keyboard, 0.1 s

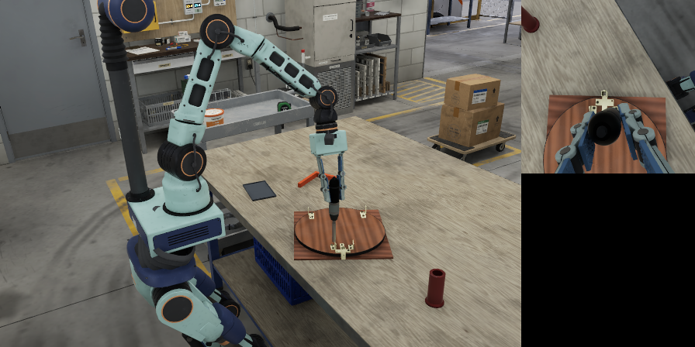R 175 670 1301, 7 95 -30, -98 0 -22, 30. Base. Camera 1635, -3 41 91, 100 6 0

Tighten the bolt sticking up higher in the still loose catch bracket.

> x15
